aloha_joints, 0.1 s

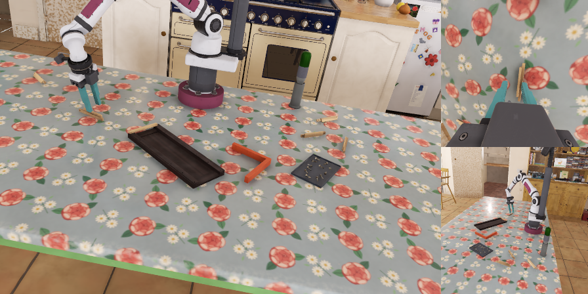R joints 46 51 86 -26 68 -128, 261 -309 38, -25 10 -96, 90 -35 -27, 31. Camera 1395 191 644, -86 -6 -51, -13 98 12
[0.804, 0.885, 1.506, -0.452, 1.182, -2.235, 0.38]

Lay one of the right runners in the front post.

[0.809, 0.874, 1.528, -0.433, 1.141, -2.227, 0.38]
